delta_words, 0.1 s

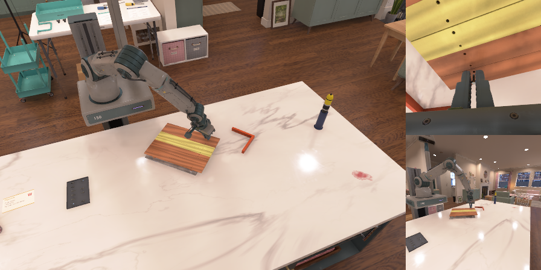R 9 982 978, 23 94 26, -78 2 63, 6. Base. Camera 1047, -1 70 71, 100 1 0

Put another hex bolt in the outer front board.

R left 1 down 4 away 1 tipaway 0 close 6 B500500500
